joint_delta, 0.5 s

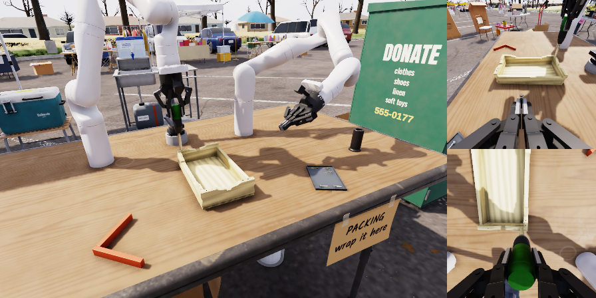R joints 117 21 77 115 -25 62 -29, 234 -39 218, -1 2 -100, 0 -100 -2, 33. L joints -71 65 -63 108 -3 54 109, 420 303 162, 1 -87 -49, -100 -1 0, 2. Camera 1073 -218 460, -83 35 -43, 41 91 -4

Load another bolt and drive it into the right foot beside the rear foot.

R493509493502496499503467 L500500500500500500500498
